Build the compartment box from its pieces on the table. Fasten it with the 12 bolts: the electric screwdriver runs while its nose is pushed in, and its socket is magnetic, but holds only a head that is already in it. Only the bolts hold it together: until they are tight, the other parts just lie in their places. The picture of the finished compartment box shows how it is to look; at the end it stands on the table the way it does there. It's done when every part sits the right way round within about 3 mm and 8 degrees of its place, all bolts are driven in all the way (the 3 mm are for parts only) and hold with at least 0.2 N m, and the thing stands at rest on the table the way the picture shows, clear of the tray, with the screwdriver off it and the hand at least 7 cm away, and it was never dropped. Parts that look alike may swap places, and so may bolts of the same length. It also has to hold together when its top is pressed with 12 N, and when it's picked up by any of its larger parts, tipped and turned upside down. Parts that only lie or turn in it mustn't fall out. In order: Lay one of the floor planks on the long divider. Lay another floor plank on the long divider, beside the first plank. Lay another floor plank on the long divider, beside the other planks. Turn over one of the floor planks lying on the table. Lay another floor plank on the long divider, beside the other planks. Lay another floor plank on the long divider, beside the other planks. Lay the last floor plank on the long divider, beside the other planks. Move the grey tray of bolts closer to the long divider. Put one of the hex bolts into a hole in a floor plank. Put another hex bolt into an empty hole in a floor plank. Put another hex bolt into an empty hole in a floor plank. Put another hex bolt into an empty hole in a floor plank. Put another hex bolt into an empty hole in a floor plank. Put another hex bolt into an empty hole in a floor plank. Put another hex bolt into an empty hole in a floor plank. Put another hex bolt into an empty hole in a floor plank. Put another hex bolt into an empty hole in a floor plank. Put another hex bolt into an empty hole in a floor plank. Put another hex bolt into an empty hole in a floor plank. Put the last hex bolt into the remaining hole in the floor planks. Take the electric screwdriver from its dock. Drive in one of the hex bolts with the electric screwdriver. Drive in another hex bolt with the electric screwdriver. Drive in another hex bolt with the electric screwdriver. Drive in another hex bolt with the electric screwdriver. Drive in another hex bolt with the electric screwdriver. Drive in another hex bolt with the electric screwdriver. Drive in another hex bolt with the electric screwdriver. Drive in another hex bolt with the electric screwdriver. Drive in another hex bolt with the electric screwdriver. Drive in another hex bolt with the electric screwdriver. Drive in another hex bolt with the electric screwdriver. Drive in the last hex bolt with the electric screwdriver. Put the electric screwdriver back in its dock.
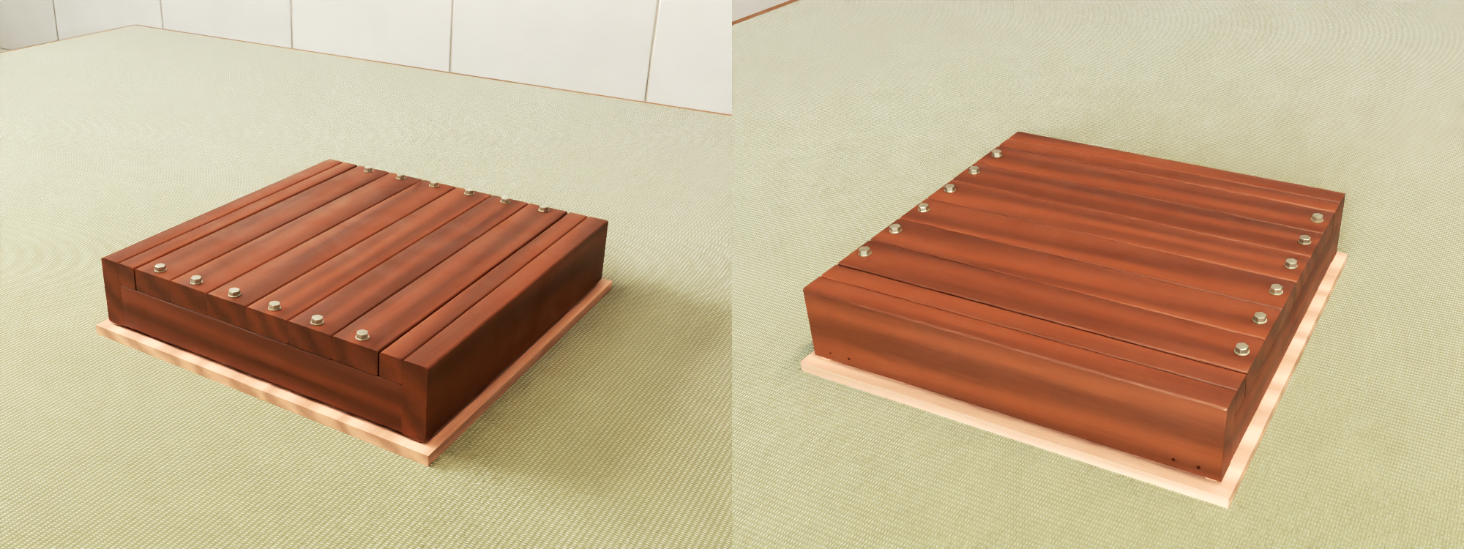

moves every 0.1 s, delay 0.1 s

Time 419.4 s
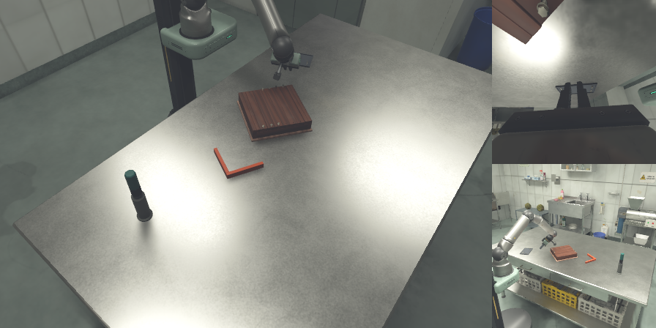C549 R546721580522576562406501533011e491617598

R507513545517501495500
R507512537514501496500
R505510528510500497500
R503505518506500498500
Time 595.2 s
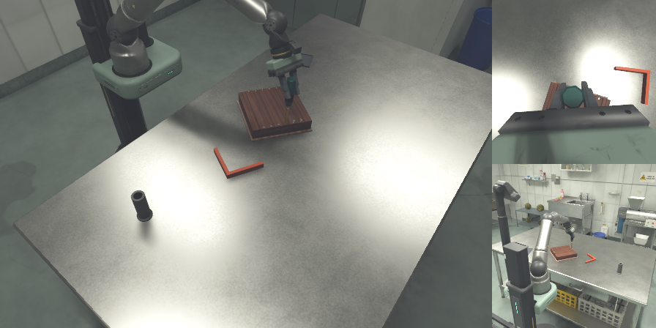C549 R540689490529587459418500443029e448613558

hold
hold
R500505500
hold
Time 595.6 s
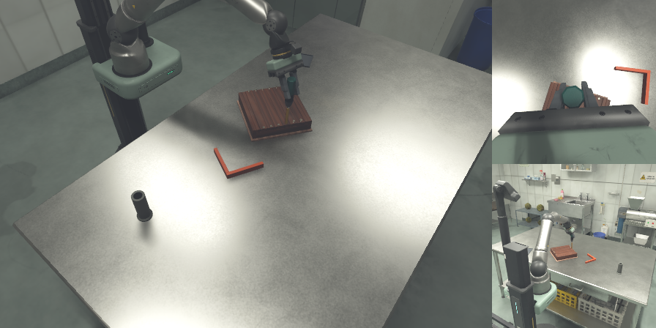C549 R540689490529587459418500443029e448613558

hold
hold
hold
hold
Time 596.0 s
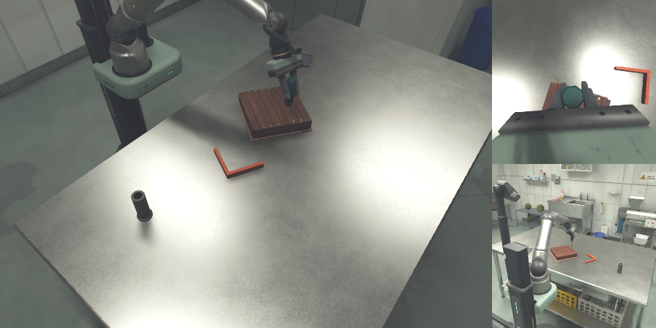C549 R540689490528587459418500443029e448613558

hold
R500505500
hold
hold
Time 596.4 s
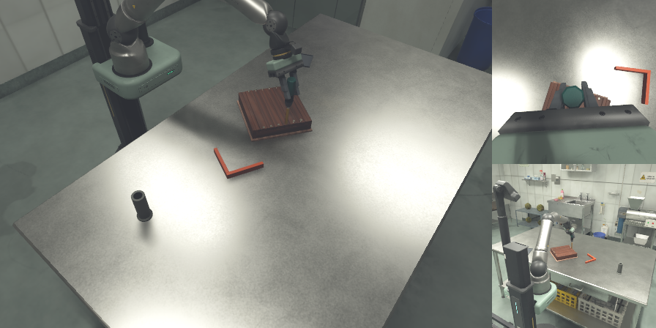C549 R540689490528587459418500443029e448613558

hold
hold
hold
hold
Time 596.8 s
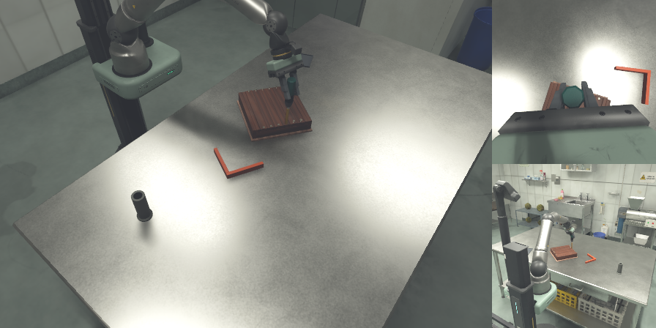C549 R540689490528587459418500443029e448613558

R499505500
R499505499501500500500
hold
R500504500
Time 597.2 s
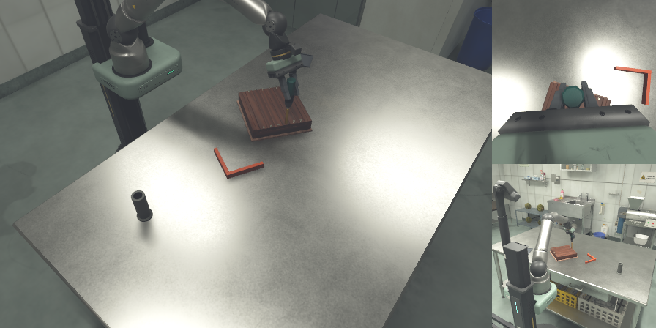C549 R540689490529587460418500442029e448613558

hold
R500505500
hold
hold
hold
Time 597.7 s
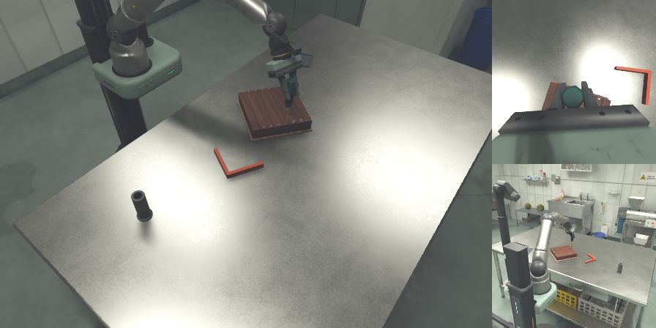C549 R540689490529587460418500442029e448613558

hold
hold
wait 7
R495504497503500496500
R490503492507500491500
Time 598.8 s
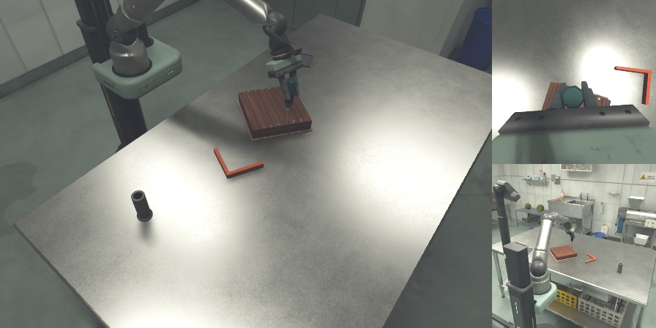C549 R539690489529587460418501442029e448613558

R486503489510500487500
R485505488511500486500
R485506489510500486500
R487507491509501488500
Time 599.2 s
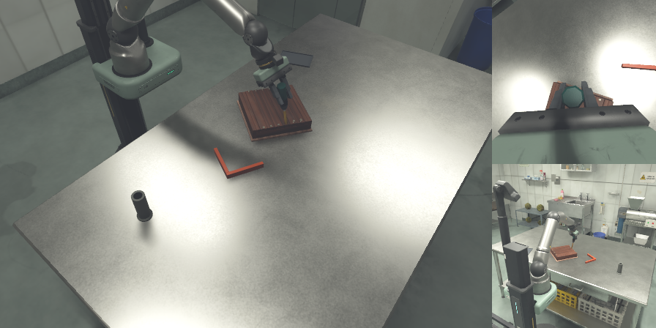C549 R533690485547584473422526444029e437607549

R491500494506501492500
R497491498
R507488505497500504500
R516488510493500510500
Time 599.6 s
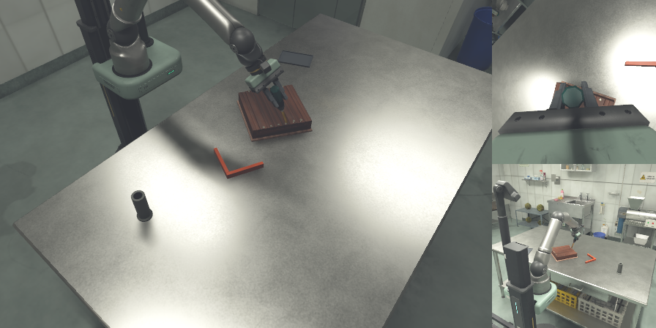C549 R531688483553582477424535446029e431605543

R526491514490500514500
R529491515488500516500
R527493515489500515500
R523495512491500512500
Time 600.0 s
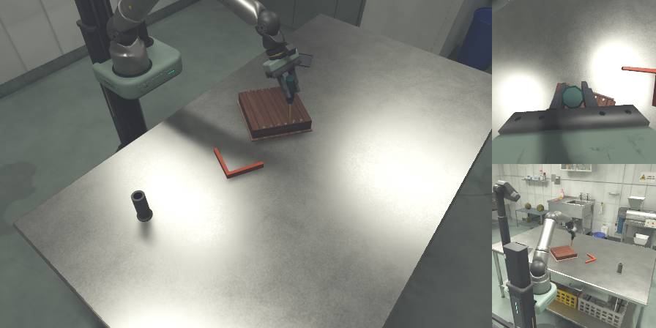C549 R542685490534587464419508442029e446613555

R514497507494500507500
hold
hold
hold
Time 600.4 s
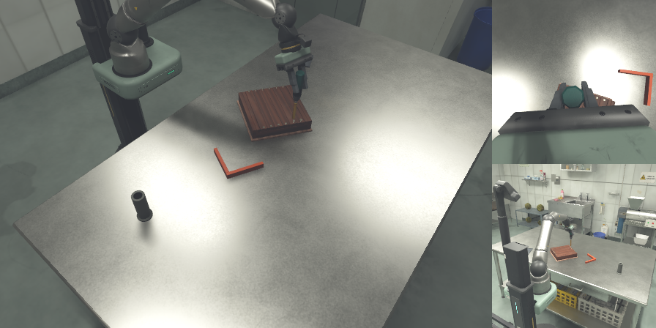C549 R546684491529587460419500442029e451616557

hold
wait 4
R501502501
R501505501
R501507501
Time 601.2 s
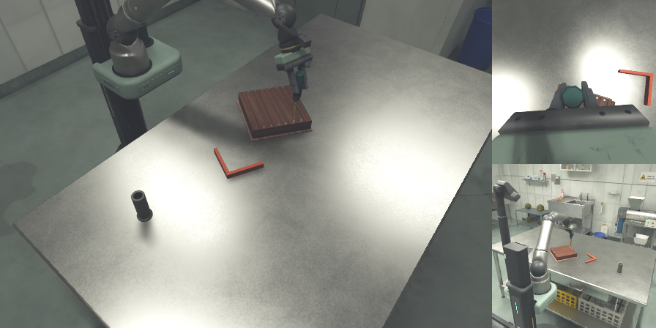C549 R546684491529587460419500442029e451617557

R500507500
R500507500
R500508501
R500508501
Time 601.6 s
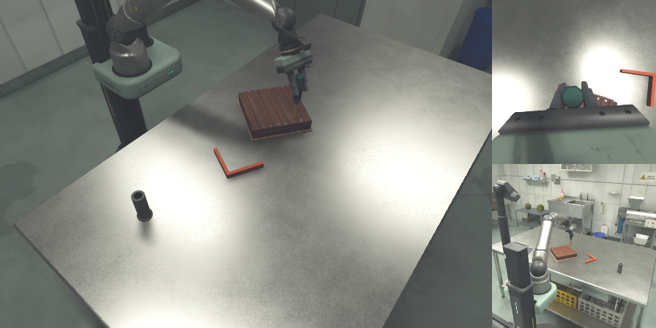C549 R546687491529587460419500442029e452617557

hold
hold
hold
hold
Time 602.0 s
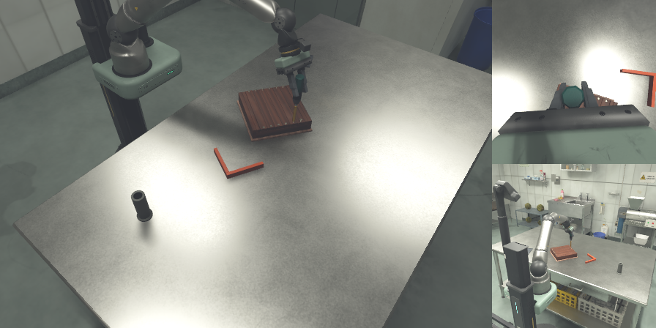C549 R546688491529587459419500442029e452617557

hold
R500505500
R500506500
hold
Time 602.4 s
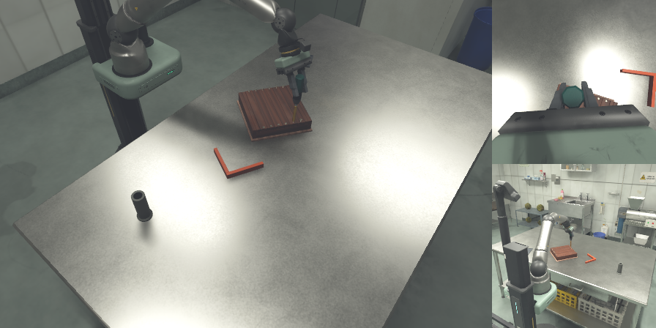C549 R546688491529587459419500442029e452618557

R500506501
hold
hold
hold
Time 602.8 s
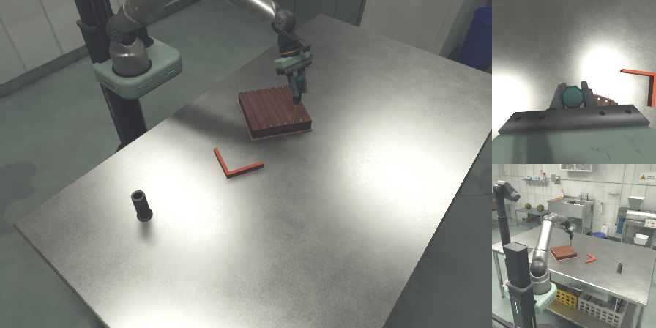C549 R546688491529587459419500442029e452618557

R500506500
hold
hold
hold
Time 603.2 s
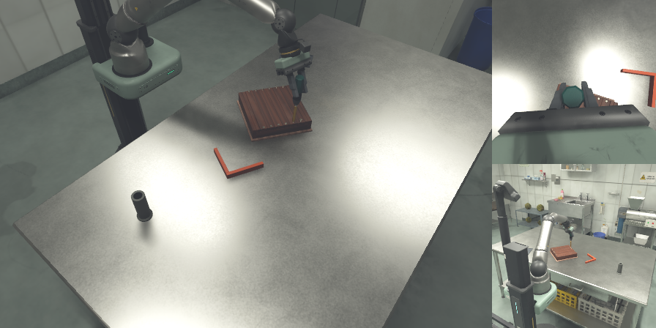C549 R546688491529587460419500442029e452618557

R500506501
hold
hold
hold
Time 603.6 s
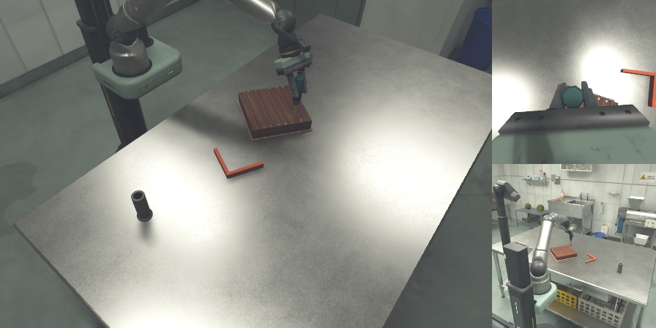C549 R546688491529587459419500442029e452618557

R500506500
hold
hold
hold
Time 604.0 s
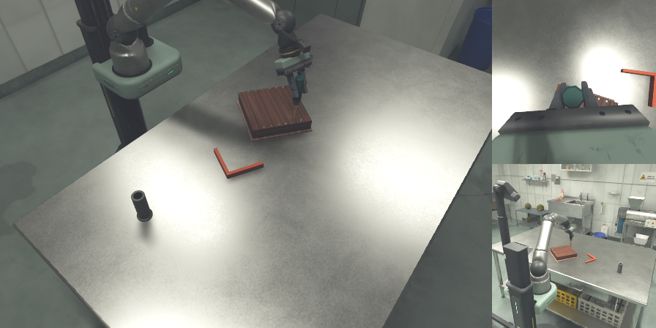C549 R546689491529587460419500442029e452618557

hold
hold
hold
hold
